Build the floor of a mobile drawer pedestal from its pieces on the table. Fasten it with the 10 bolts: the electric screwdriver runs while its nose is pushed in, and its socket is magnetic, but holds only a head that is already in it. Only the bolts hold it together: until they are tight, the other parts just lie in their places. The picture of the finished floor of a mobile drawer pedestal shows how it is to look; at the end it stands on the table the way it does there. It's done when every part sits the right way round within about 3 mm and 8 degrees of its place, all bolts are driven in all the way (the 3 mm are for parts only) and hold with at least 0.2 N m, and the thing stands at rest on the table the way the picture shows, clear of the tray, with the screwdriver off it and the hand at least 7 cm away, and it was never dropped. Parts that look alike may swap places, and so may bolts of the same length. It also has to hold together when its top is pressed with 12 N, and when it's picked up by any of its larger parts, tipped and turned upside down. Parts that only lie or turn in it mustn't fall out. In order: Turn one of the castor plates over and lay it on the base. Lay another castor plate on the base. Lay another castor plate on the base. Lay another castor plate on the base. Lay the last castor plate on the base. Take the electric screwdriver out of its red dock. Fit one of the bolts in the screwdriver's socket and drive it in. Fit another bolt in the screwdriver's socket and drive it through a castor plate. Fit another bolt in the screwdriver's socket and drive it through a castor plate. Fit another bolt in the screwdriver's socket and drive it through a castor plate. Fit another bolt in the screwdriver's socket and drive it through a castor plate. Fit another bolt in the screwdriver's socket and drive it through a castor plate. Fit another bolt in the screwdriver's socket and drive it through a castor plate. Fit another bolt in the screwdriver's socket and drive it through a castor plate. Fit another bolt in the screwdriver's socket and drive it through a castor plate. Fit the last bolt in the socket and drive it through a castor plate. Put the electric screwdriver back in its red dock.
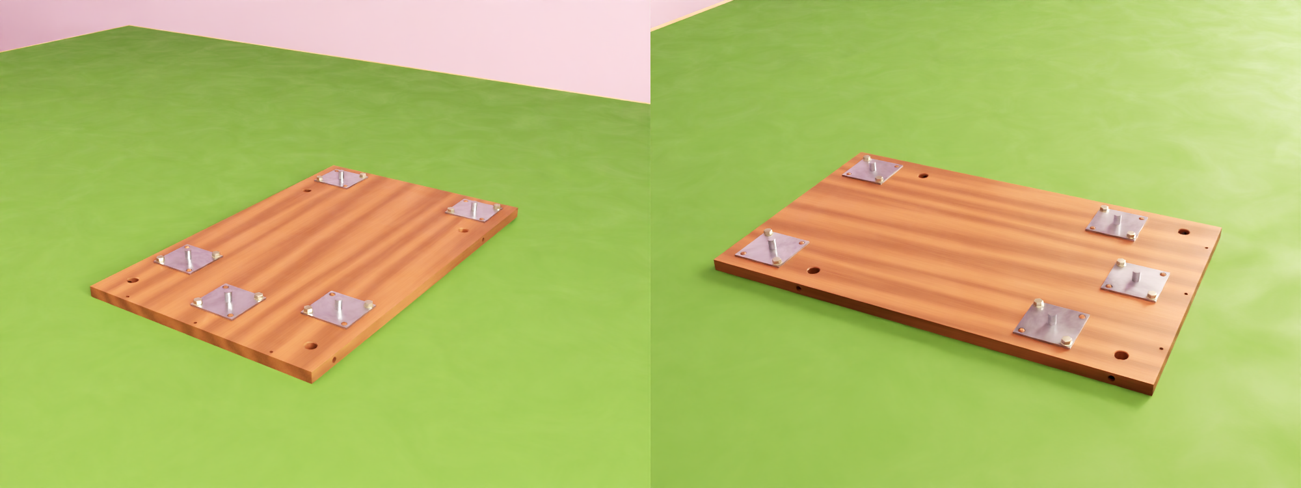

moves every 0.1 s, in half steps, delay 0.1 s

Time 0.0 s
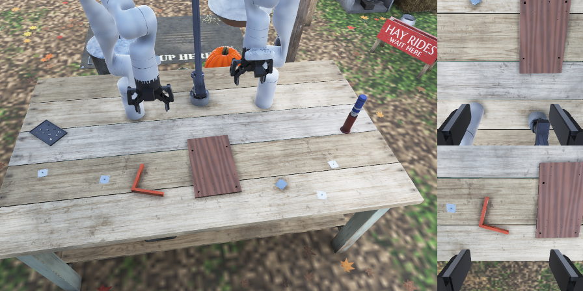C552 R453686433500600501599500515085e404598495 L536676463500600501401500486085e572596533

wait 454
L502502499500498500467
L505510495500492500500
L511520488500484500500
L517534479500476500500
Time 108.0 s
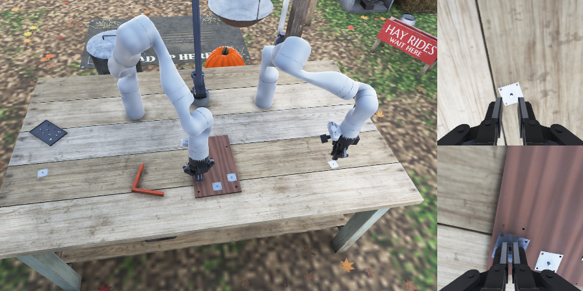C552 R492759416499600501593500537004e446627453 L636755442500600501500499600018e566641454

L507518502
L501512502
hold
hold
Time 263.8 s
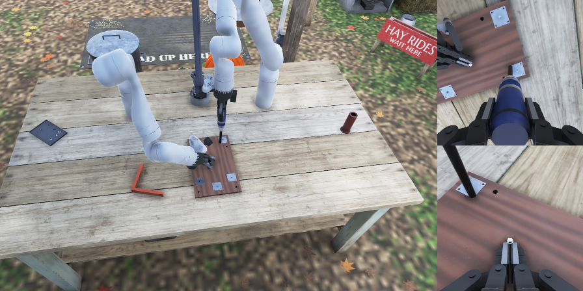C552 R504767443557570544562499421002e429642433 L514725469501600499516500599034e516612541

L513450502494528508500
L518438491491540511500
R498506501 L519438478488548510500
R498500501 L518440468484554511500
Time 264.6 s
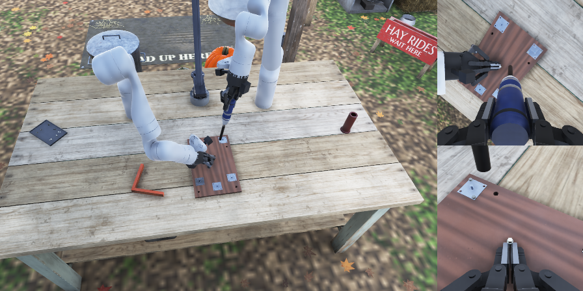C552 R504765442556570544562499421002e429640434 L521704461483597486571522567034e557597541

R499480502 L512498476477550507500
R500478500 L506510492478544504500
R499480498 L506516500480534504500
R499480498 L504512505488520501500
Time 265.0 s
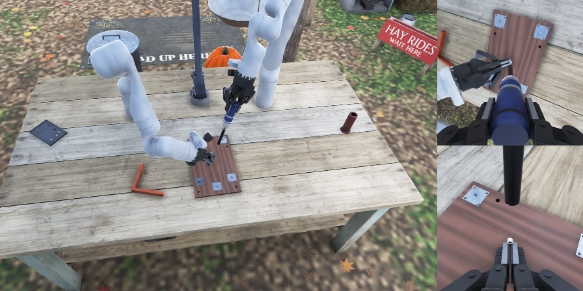C552 R504760443556570544562500421002e429637436 L523704457473594478588533533034e581597535

R499482498 L502504501496508501500
R500490500 L500498500
R500496500
hold
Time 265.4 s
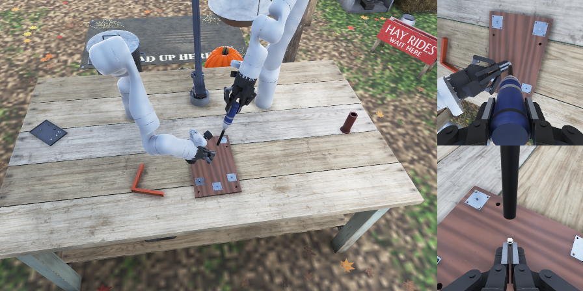C552 R504757443556570544562500421002e428634438 L523705457471593477590535527034e587598534

hold
hold
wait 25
L499504498
L497510497e490498493
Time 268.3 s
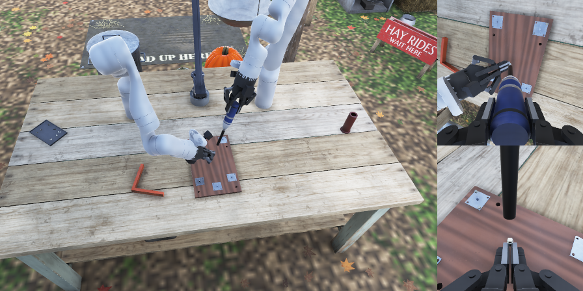C552 R504757442556570544562500421002e428634438 L523705457471593477590535527034e587597534

L495516495
L494518493
L494516493
L495512495
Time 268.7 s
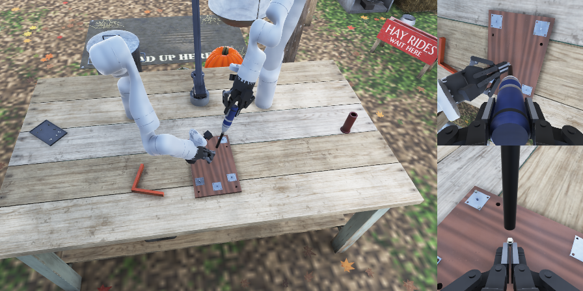C552 R504757442556570544562500421002e428634438 L522709456471593477590535527034e583597533

L495510495
L495510495
L497508497
L498506499
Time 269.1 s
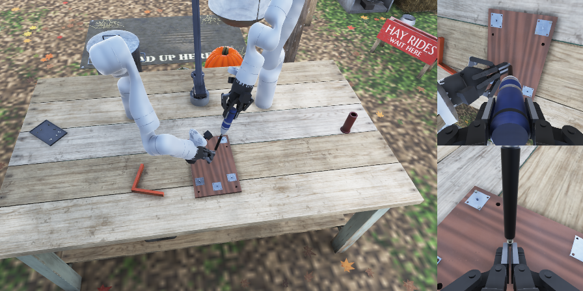C552 R504757442556570544562500421002e428634438 L521711456471593477590535527034e581597531

hold
L498502499
hold
hold
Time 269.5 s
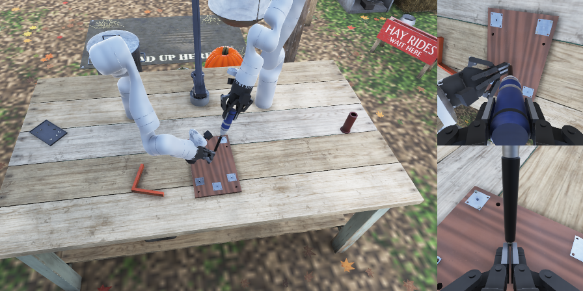C552 R504757442556570544562500421002e428634438 L521713455471593477590535527034e581597529

L500500500
L500502500
L499502498503488503500
L499500498508474506500
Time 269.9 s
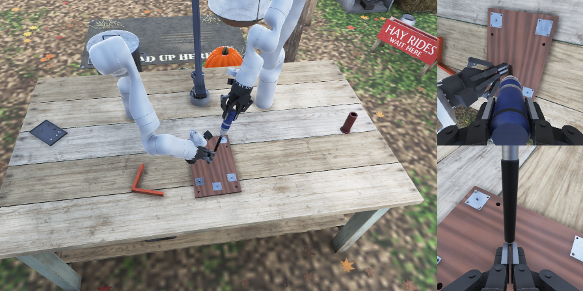C552 R504757442556570544562500421002e428634438 L521713455471593477590535527034e581597529

L498498499513460509500
L498498499515450510500
L500498500516446512500
L500500500515446515500
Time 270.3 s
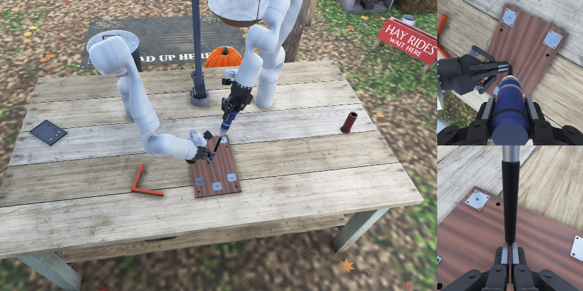C552 R504757443556570544562499421002e428634438 L520713455471593477576536553034e578597530

L500500500516446512500
L498498499516448512500e484500502
L499498498516450512500
L499498498514450513500
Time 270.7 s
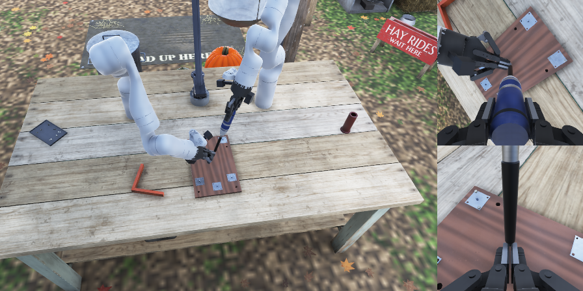C552 R504757442556570544562499421002e428635438 L521713455472593477541533585034e575597532

L499498498514450513500e490500503
L499500498516450512500
L499500498514452513500
L499500498511460509500
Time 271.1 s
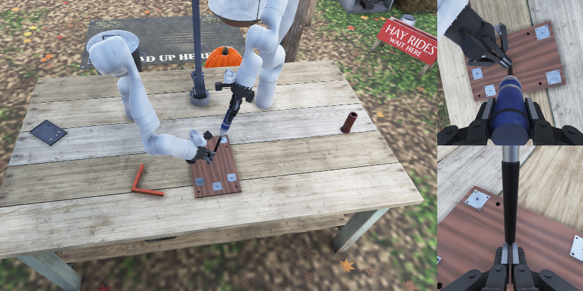C552 R504757442556570544562500421002e428634438 L521713455472593478508526596034e573596532

L499500498506476507500
L499500498500500500500e498500499
L499500498493522496500
L498500501487534491500
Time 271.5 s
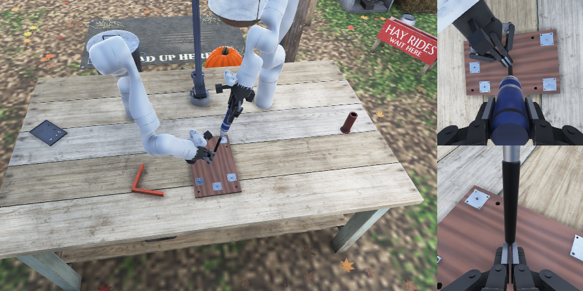C552 R504757442556570544562499421002e428634438 L521713455472593478490520597034e573596531

R500498500 L498500501488532493500
L498500501493518496500
L499500498
hold
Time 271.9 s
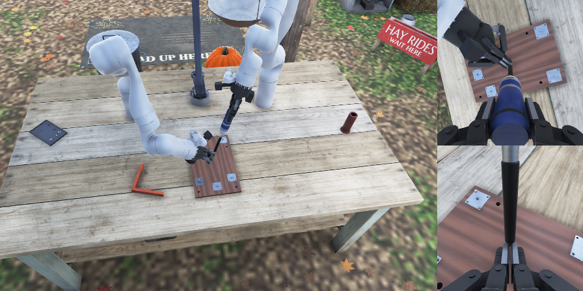C552 R504757442556570544562500421002e428634438 L521713455472593477512527596034e573596532

hold
L499500498498500501500
hold
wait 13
L500500500
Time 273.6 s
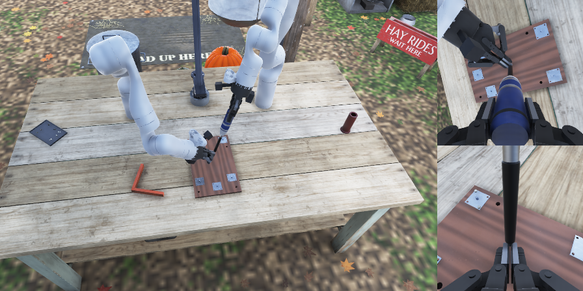C552 R504757442556570544562500421002e428634438 L521713455472593478512527596034e574597532

L500498500
L500496500
hold
hold
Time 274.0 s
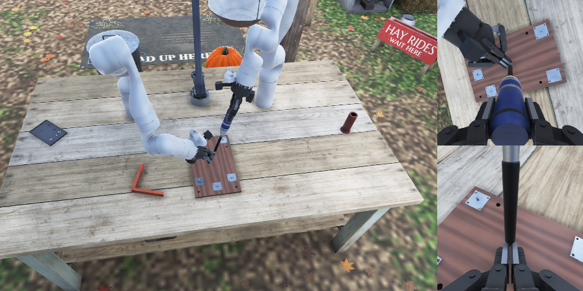C552 R504757443556570544562499421002e428634438 L521713455472593477512527596034e573596532

hold
L499500498
L499502498500502500500
L499502498495512497500
L499500498490526495500
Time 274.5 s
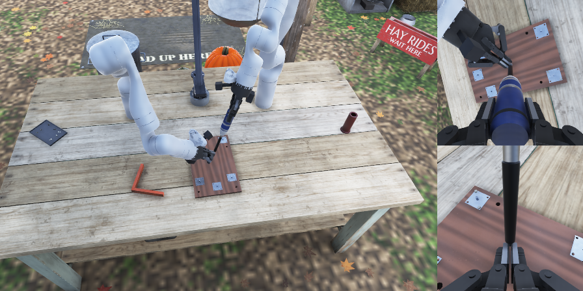C552 R504757442556570544562500421002e428634438 L521713455472593478513527595034e574596532

L499500498487540489500
L498498499484550488500
L499498498482554488500
L500498500480554487500
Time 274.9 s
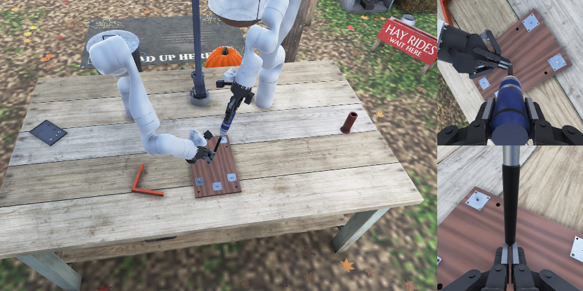C552 R504757443556570544562500421002e428634438 L521713455472593478540532586034e576597530

L500498500480554489500
L498498499482554487500
L498498499482556487500
L499498498482556487500
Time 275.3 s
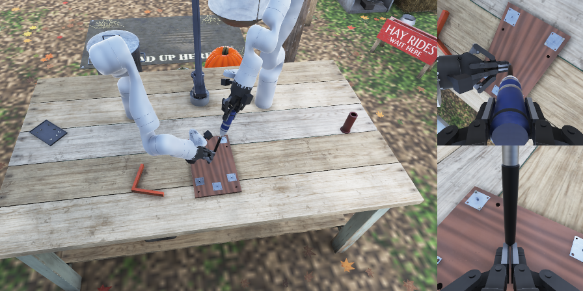C552 R504757442556570544562500421002e428634438 L520713455472593477577536553034e579597529

L499500498482554488500
L499498498482552488500
L499498498485544490500
L499500498488534493500
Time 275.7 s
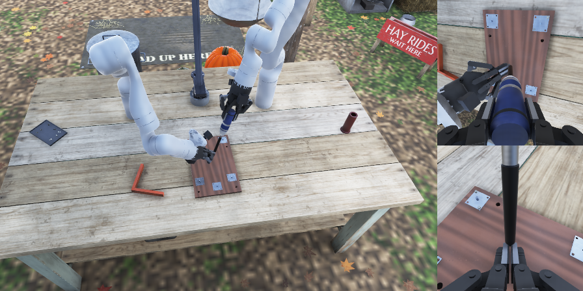C552 R504757442556570544562500421002e428634438 L520713455471593477594532513034e585598525

L499500498496510499500
L500500500504484505500
L499500498509468508500
L498500499509464508500
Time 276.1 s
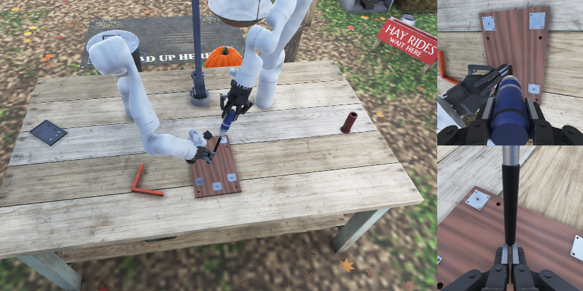C552 R504757442556570544562500421002e428634438 L520714455471593477594533512034e588599524

L498498499506474507500
hold
hold
L499500498
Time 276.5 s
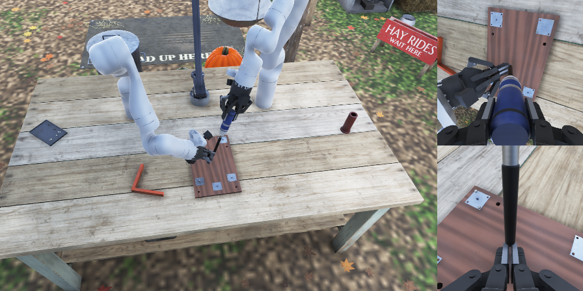C552 R504757442556570544562500421002e428634438 L520713455471593477590535527034e584598526

hold
hold
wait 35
R500500500500500500514
hold
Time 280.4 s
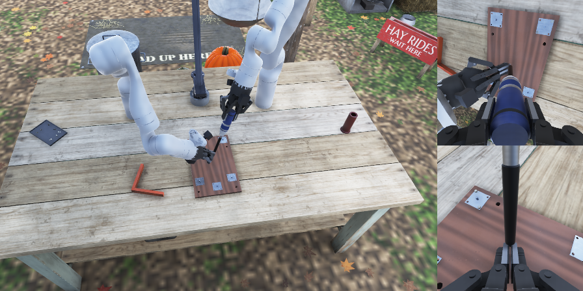C552 R504757442556570544562500421002e428634438 L520714455471593477590535527034e584598526

hold
R500500500500500500487
Le490498503
Le481498507
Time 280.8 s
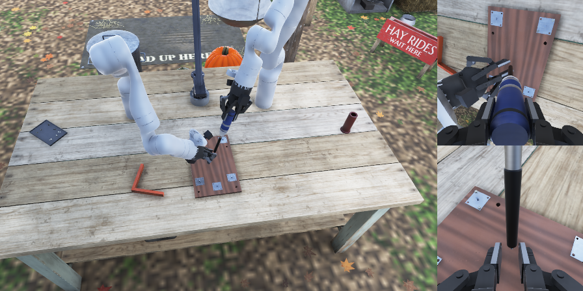C552 R504757443556570544562500421020e428634438 L520714455471593476590535526034e584598526

Le476496511
R499496498 L500494500500500500500e476496517
R491490492 L504484501
R481482485e492488509 L504476505500496500500
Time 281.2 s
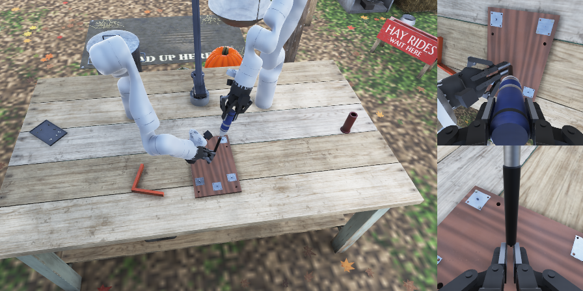C552 R504757443556570544562500421007e428634438 L520713455471593477590535527034e581597528

R468478482 L499474511504490499500
R456476485501502502500 L488476516508486500500e448496536
R431480484502504506500 L477484521510480499500
R413484487504504507500 L468496526512476499500
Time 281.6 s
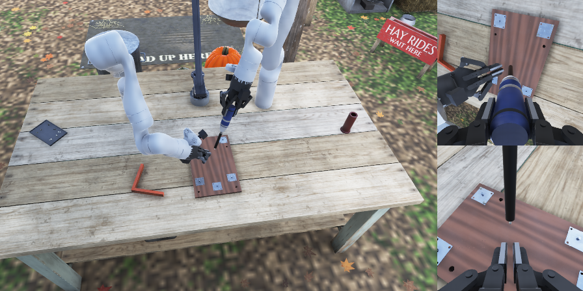C552 R497753439556571543561500421007e425631440 L520708457473594477588534533034e573596536

R403492495504506507500 L463500523512474499500e381508540
R400496500505508509500 L462502519514472498500
R398500498505508511500e468480518 L461502515513468496500
R396500494504508513500 L459504518513466496500
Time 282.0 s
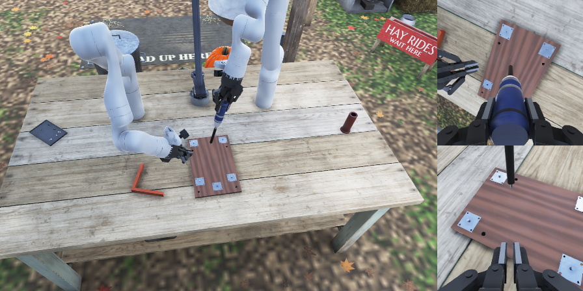C552 R477750438554573542557505418007e415626444 L512708462478596482580528553034e553598543

R395500497504510515500 L457506518513466496500
R396500499505514517500 L457508517513464496500
R396502499506514519500 L457510517513464494500
R397502496506514519500 L457510517513466494500
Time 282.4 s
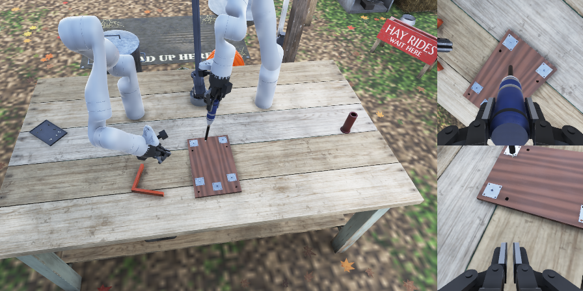C552 R455750437550577540549513414007e408622448 L503710466486598487564519574034e533603547

R398502498506516519500e485488515 L459510516511466495500
R396500499506518521500 L461512515510466493500
R398498500506520521500 L461516517509468493500
R397498503504520522500 L465518514509470493500
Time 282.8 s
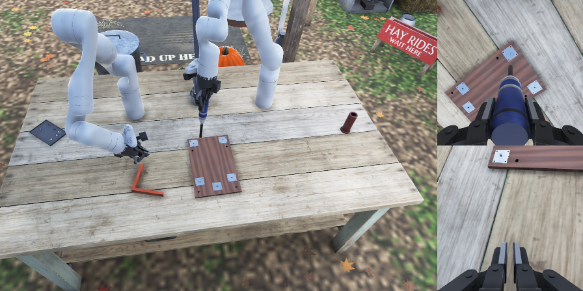C552 R432750437544582537535523409007e403619451 L494712470493600493543509590034e517612549

R396496507504520522500 L470522511507472494500
R395496509505520524500 L475524507507474494500
R396498513505522524500e494488516 L482522503505478496500
R399498517502524522500 L491514498503484497500
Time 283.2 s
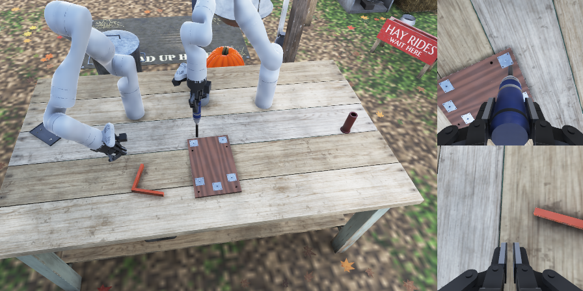C552 R410750439536587534516530406007e399616455 L487717472500600497523503597034e506620549

R400498520502524522500 L497506497501492498500
R400500522500524523500
R400500522500524523500
R399498525500524523500
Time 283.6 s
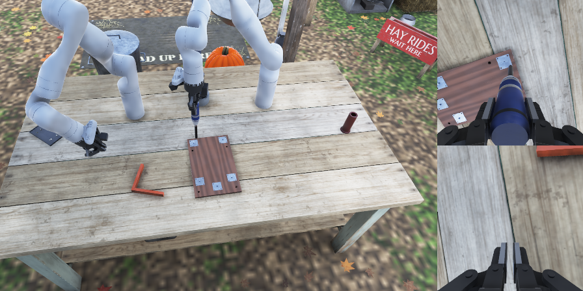C552 R391749442529591530497532405007e396614459 L486720472502600499516501599034e502623548

R402500530500524521500e491494511
R406500535498524521500
R407504537498524521500
R407506539497524520500
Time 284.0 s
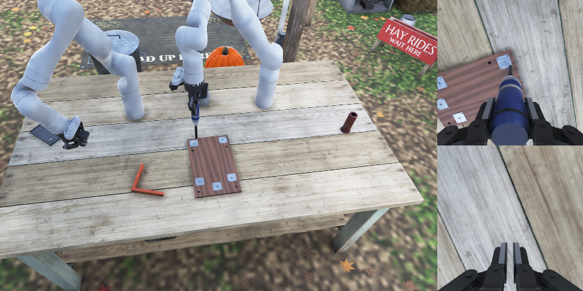C552 R367749450518595525472529409007e393613462 L486720472501600499516501599034e502623548

R409508547497524518500
R412508550497524518500
R415508551495524518500
R415512553496522516500e471504506
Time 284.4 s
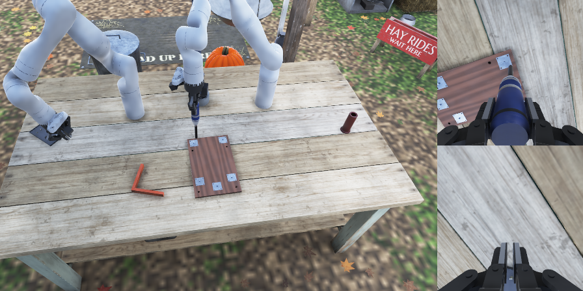C552 R347751459510598520452522415007e387612465 L486720472501600499516501599034e502622548

R413510554496520516500
R412510550496520514500
R412510550494520514500
R412512550495518512500
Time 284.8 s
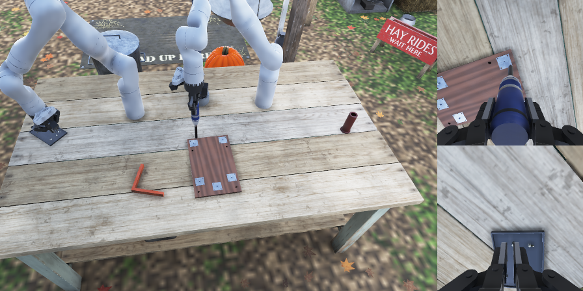C552 R328753471502599516437513423007e378614467 L486720472501600499516501599034e502622548

R417514551495516510500
R422516547495514510500
R431522543496512509500e450520508
R443528533496510507500
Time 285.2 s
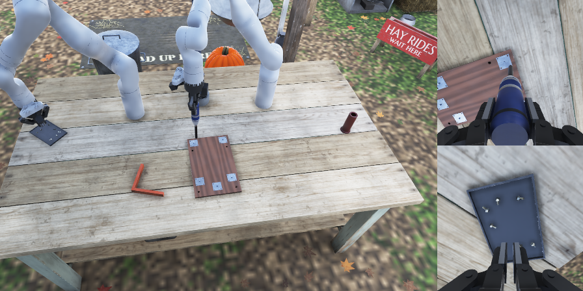C552 R310756482496599512427505432007e366617470 L486720472501600499516501599034e502622548

R461532524498508507500
R481532512497506505500
R495528504499504502500
R499518502499504502500
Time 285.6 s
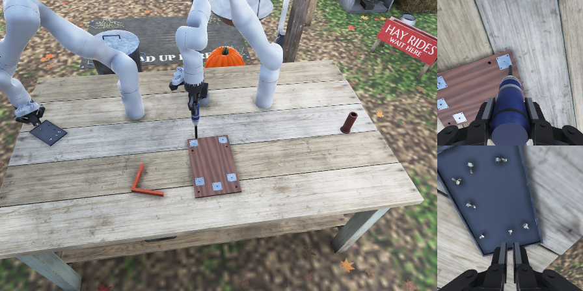C552 R302762487493599511423501436007e357621471 L486720472501600499516501599034e502622548

hold
R500502500
hold
hold
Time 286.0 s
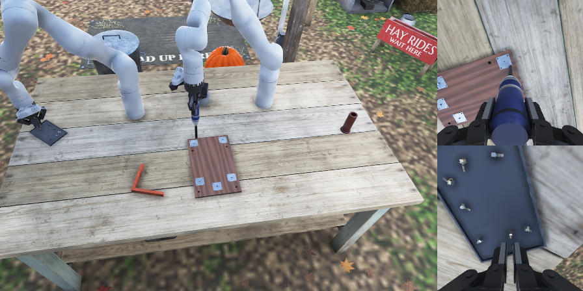C552 R301765487492599510422500438007e355623471 L486720472501600499516501599034e502622548

hold
hold
hold
hold
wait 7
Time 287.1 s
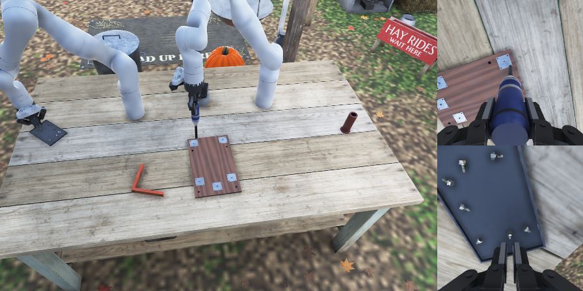C552 R301765487492599510422500438007e355622471 L486720472501600499516501599034e502622548

hold
hold
hold
hold
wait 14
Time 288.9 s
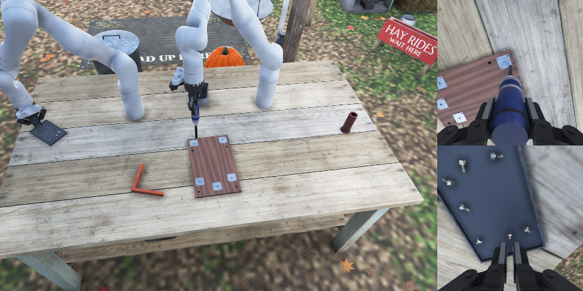C552 R301765487492599510422500438007e355622471 L486720472501600499516501599034e502622548

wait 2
L500500500
R500502500 L500502500
R500506500 L501504502
R501510502500498500500 L501506502
R501510502 L501506502
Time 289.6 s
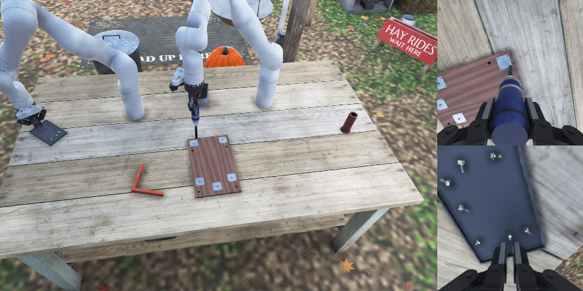C552 R301765487492599510422500438007e355623471 L486720472501600499516501599034e502623548

R500508500 L500506500
R499508498 L500504500
R500508500
R498506501 L500500500
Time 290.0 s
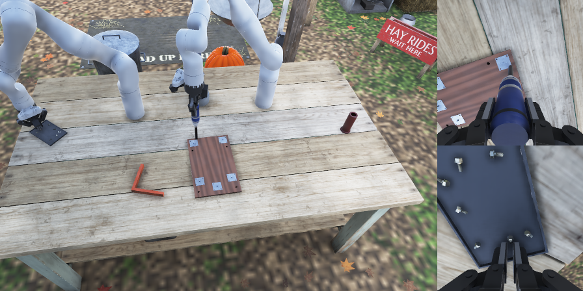C552 R301768487492599510422500437007e354624471 L486722472501600499516501599034e501623548

R501504502 L500500500
R500504500
R500504500 L500500500
R500504500 L499500498
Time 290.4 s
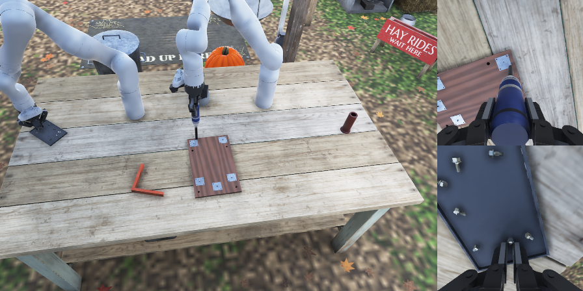C552 R301769487492599510422500437007e353624471 L486722472501600499516501599034e501623548

L500502500
R500504500
hold
L500500500
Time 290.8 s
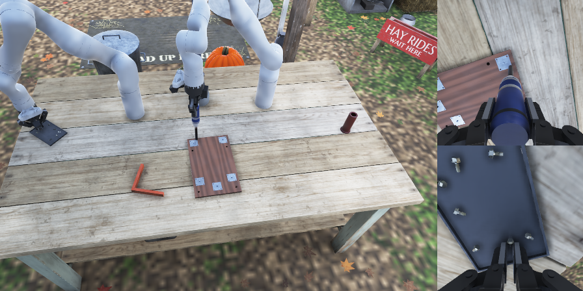C552 R301769487492599510422500437007e353624471 L486723472501600499516501599034e501623548

L500502500
L500502500
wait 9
L500500500
hold
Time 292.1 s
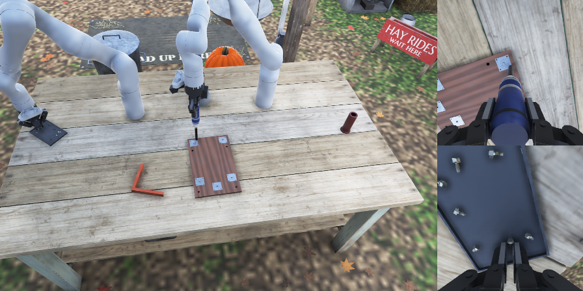C552 R301769487492599510422500437007e353624471 L486724472501600499516501599034e501624548

hold
hold
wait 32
R500504500500500500495
hold
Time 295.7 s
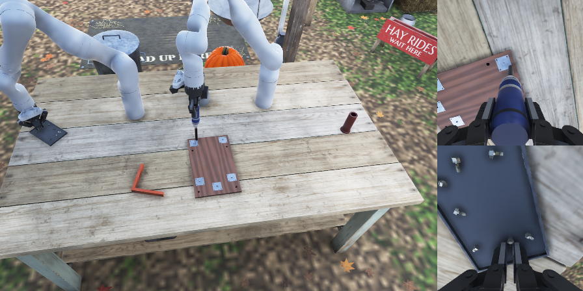C552 R301769487492599510422500437007e353624471 L486724472501600499516501599034e501624548

hold
hold
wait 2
R500500500
R500490500
